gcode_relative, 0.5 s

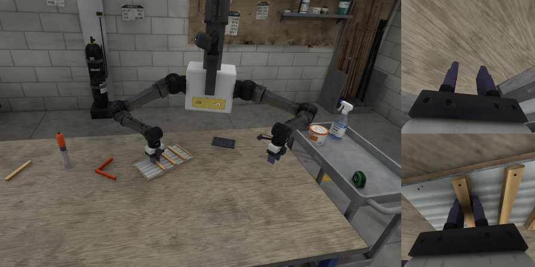R 429 -275 27, 0 1 -100, -73 68 0, 21. L 465 370 139, 0 0 -100, -73 68 0, 39. Base. Camera 1576 2 969, -84 -2 -54, -7 100 6

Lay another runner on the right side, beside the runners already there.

T1 G91 G1 X0.4 Y-0.4 Z1.4 A0.0 B0.0 C0.0 S39.2
